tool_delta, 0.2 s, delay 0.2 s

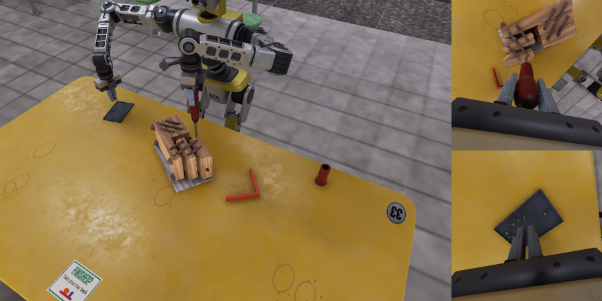R -548 932 1221, 1 100 -3, 67 1 74, 6. L -112 659 863, -2 100 -1, 14 1 99, 34. Base. Camera 1008, 0 73 68, 100 0 0

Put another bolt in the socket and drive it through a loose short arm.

R505499511499504507502 L500500499500500500466 B500500500
